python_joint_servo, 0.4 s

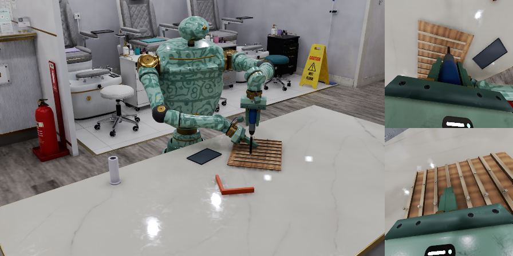R joints 65 2 -83 76 -159 31 20, 542 200 31, 43 76 -48, 87 -49 0, 0. L joints 104 15 -85 56 127 -117 51, 643 129 193, 1 -1 -100, -48 -87 0, 34. Torso joints 240. Base. Camera 2095 -575 816, -89 26 -38, 28 96 0
right.servo_j([1.140, 0.039, -1.457, 1.328, -2.781, 0.542, 0.350])
right.gripper.move(0.000)
left.servo_j([1.822, 0.265, -1.481, 0.975, 2.224, -2.039, 0.887])
left.gripper.move(0.034)
torso.move(0.240)
base.move(0.000, 0.000, 0.000)

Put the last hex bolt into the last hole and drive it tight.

right.servo_j([1.143, 0.033, -1.470, 1.308, -2.765, 0.547, 0.344])
left.servo_j([1.814, 0.300, -1.485, 1.040, 2.222, -2.029, 0.911])
left.gripper.move(0.000)
